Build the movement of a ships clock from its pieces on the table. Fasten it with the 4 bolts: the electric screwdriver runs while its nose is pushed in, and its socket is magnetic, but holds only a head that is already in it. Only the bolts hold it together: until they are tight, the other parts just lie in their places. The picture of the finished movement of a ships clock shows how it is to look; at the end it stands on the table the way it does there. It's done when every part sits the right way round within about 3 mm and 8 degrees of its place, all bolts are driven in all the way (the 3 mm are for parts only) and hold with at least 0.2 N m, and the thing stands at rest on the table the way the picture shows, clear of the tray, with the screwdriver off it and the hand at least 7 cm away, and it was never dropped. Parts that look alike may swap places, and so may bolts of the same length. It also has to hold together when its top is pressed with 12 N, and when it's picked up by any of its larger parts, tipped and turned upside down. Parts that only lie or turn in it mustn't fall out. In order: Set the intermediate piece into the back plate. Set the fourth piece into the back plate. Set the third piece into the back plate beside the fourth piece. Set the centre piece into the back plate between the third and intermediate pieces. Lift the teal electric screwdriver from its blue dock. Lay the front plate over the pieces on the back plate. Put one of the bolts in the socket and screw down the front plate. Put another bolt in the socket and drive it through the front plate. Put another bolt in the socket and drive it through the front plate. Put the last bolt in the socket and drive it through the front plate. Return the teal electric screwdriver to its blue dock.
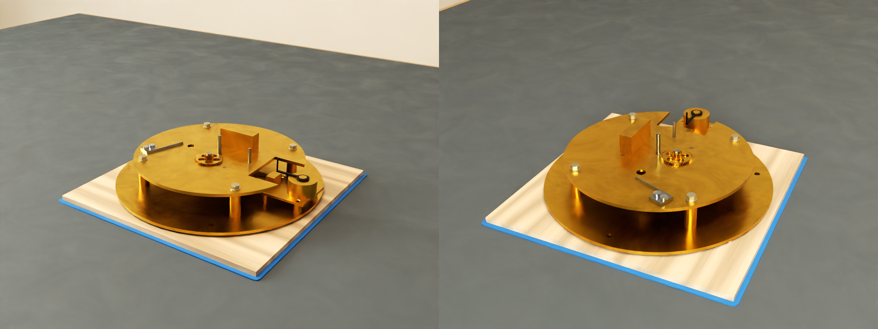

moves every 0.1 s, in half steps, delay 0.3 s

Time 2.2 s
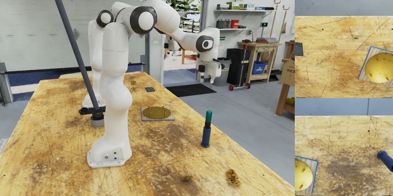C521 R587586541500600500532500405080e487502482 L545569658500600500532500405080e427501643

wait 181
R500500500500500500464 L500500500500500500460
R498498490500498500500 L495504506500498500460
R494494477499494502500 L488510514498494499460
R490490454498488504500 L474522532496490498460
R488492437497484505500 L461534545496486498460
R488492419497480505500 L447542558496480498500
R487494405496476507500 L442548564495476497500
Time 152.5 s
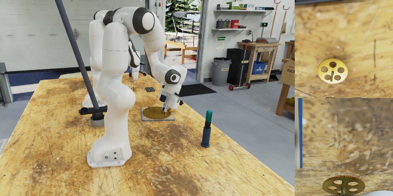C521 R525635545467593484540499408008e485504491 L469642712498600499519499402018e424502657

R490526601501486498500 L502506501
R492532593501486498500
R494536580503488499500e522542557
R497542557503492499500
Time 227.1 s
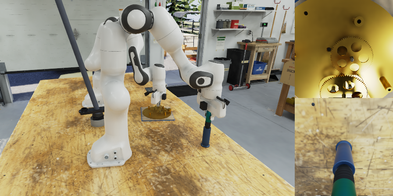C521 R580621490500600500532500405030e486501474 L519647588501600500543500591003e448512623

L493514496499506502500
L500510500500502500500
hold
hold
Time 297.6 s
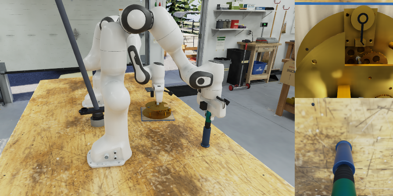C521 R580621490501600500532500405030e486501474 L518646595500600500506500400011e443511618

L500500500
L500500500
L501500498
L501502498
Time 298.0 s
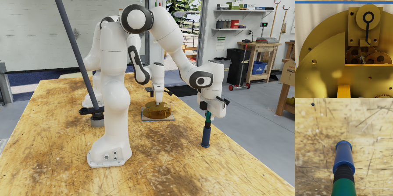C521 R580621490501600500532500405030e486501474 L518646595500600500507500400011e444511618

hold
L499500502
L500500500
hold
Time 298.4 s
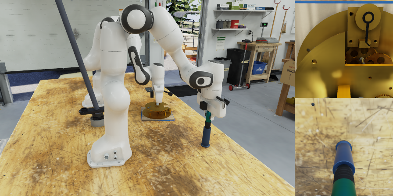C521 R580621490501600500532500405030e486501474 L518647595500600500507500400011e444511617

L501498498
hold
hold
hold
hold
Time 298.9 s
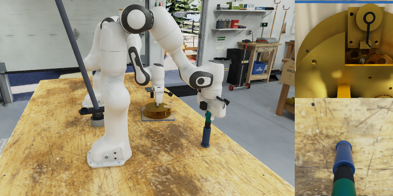C521 R580621490501600500532500405030e486501474 L518648595500600500507500400011e445512617

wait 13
L500496500499502502500
L500498500
hold
L500500500
L500500500
L500500500
L500500500
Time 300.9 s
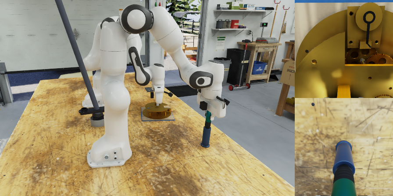C521 R580621490501600500532500405030e486501474 L518648595499600500506500400011e445512617

L501500498
hold
L500498500
L500498500
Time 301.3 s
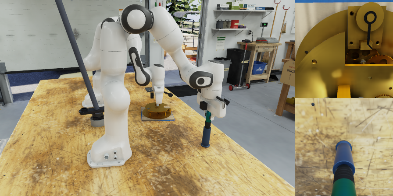C521 R580621490501600500532500405030e486501474 L518649595499600500506500400011e446512617

hold
hold
hold
hold
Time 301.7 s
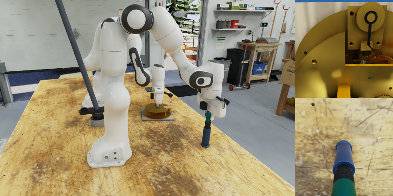C521 R580621490501600500532500405030e486501474 L518649595499600500506500400011e446512617

hold
hold
hold
hold
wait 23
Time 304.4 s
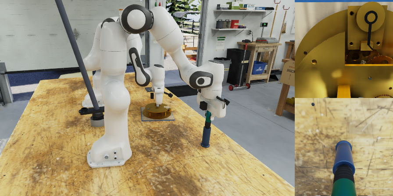C521 R580621490501600500532500405030e486501474 L518649595499600500506500400011e446513617

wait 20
L499500497500498500500
L499502497502496501500
L499504497501496503500
L498504499503496504500
L499504497
hold
L501498498
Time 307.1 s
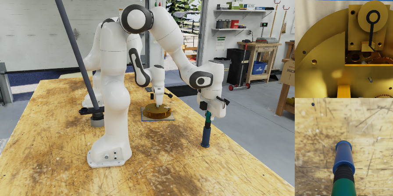C521 R580621490501600500532500405030e486501474 L518651594498600501509501400011e447513615

L500500500
hold
L500500500
L501500498
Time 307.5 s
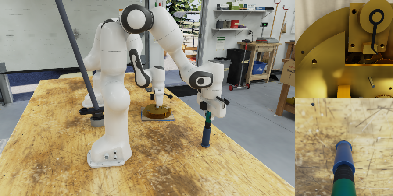C521 R580621490501600500532500405030e486501474 L518651594498600502509503400011e447514615

L500500500498500499500
hold
hold
hold
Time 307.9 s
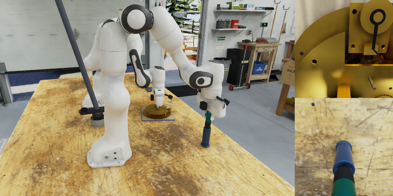C521 R580621490501600500532500405030e486501474 L518652594498600502509502400012e447514614

hold
hold
hold
hold
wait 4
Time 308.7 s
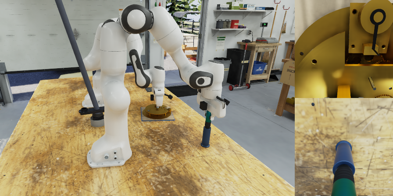C521 R580621490501600500532500405030e486501474 L518652594498600502509502400011e447514614

hold
hold
hold
hold
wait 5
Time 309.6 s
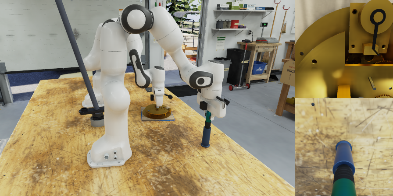C521 R580621490501600500532500405030e486501474 L518652594498600502509502400011e447514614

L502496501499500502500
L502494501
hold
L502494501500502500500
hold
L500496500498502499500
L500496500
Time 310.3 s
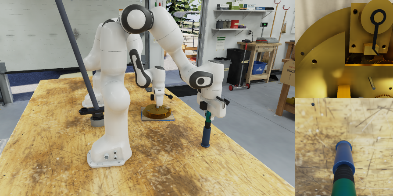C521 R580621490501600500532500405030e486501474 L518652594497600502509502400011e447514615

hold
L500496500498500499500
L500498500496500498500
L500500500496500498500
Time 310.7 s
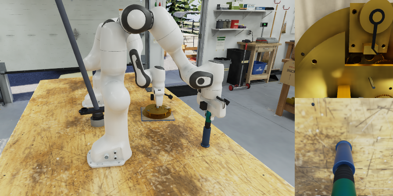C521 R580621490501600500532500405030e486501474 L518652595498600502508502400011e447514615

L500500500496500498500
L500500500496502498500
hold
L500498500
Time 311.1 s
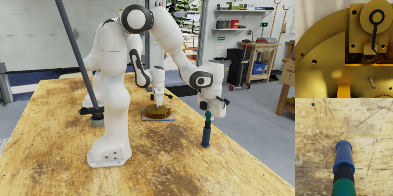C521 R580621490501600500532500405030e486501474 L518652595499600501508501400011e448514615

hold
hold
hold
hold
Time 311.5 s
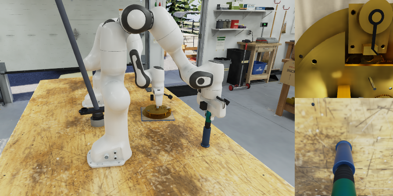C521 R580621490501600500532500405030e486501474 L518653595500600500507500400011e448514615

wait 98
L500498500
hold
L498500499498502499500
hold
hold
hold
L500500500
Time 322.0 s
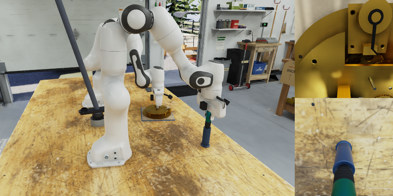C521 R580621490501600500532500405030e486501474 L518653595500600499506499400012e448514616

hold
hold
hold
hold
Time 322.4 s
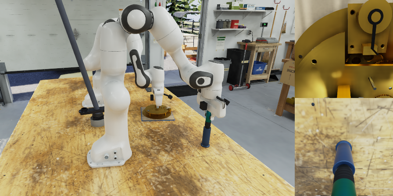C521 R580621490501600500532500405030e486501474 L518653595500600499506499400012e448514616

hold
hold
hold
hold
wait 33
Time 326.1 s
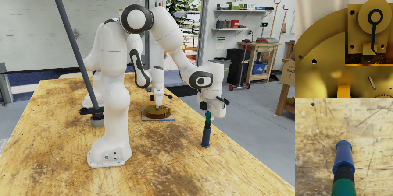C521 R580621490501600500532500405030e486501474 L518653595500600499506499400012e448514616

hold
hold
hold
hold
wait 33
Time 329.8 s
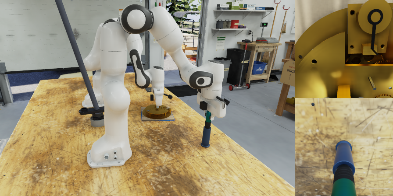C521 R580621490501600500532500405030e486501474 L518653595500600499506499400012e448514616

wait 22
L500500500500500500509
hold
hold
hold
L498504499502500501515
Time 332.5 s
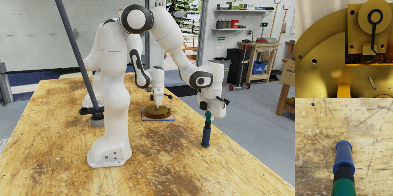C521 R580621490501600500532500405030e486501474 L518653595500600499506499400012e448514616

hold
L498504499500500500489
hold
hold
hold
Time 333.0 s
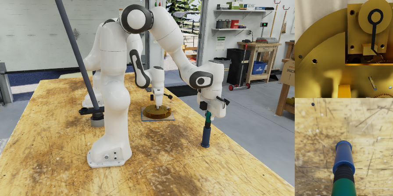C521 R580621490501600500532500405030e486501474 L518653595500600499506499400026e448514616

L499504502502500501503
hold
hold
L499500502500500500500
